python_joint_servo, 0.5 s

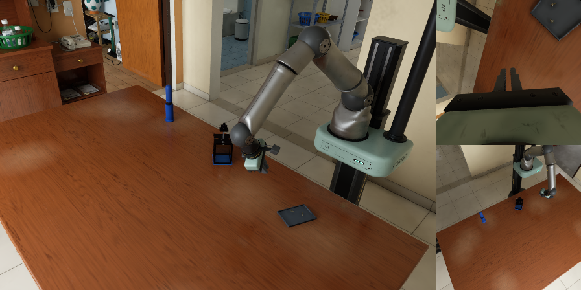R joints 11 46 1 96 -4 73 55, 453 -88 112, -57 5 -82, 74 46 -48, 10. Torso joints 526. Base. Camera 1306 523 848, -60 -60 -53, -73 69 4
arm.servo_j([0.196, 0.795, 0.017, 1.684, -0.064, 1.270, 0.965])
arm.gripper.move(0.010)
torso.move(0.526)
base.move(0.000, 0.000, 0.000)

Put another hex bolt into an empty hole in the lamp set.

arm.servo_j([0.218, 0.919, 0.145, 1.565, -0.013, 1.402, 0.735])
